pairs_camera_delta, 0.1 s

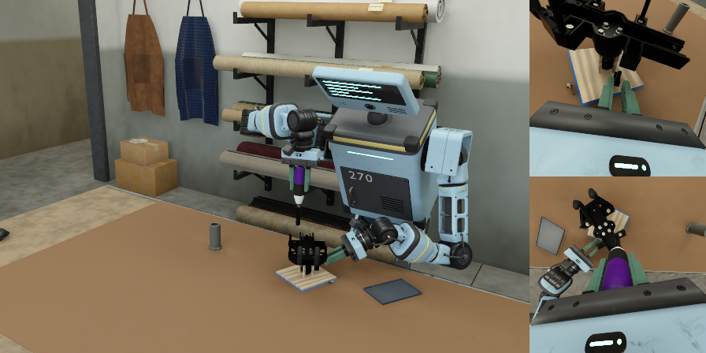R 108 31 1615, -2 96 29, -95 -11 29, 34. L 200 269 1684, -89 45 6, -9 -31 94, 15. Base. Camera 822, 2 -95 -31

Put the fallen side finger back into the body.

R: position x=+0 y=-1 z=+0 grip=-34 | L: position x=-14 y=+2 z=-1 rotation rx=+0.0 ry=-0.2 rz=-0.4 grip=+10 | base forward=+0 left=+0 turn_left=+0.0
